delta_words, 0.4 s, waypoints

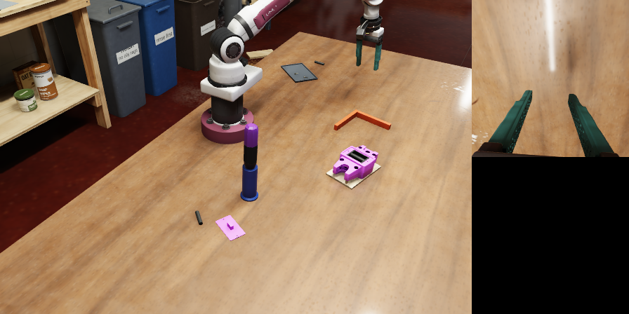R 471 655 1403, 13 99 5, -75 6 66, 56. Camera 1528, 0 61 79, 100 0 0

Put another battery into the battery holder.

R left 31 down 9 away 97 tipaway 2 ccw 1 tipright 1
